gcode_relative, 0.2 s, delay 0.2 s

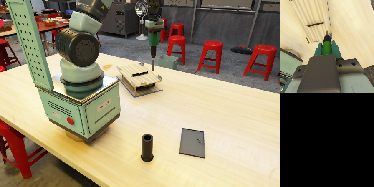R 504 -60 275, 1 2 -100, 85 -53 0, 30. Camera -430 -567 579, 72 46 -51, 54 -84 -1

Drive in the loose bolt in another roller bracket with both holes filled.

G91 G1 X-3.5 Y-14.3 Z-5.8 A0.0 B0.0 C0.0 S0.0
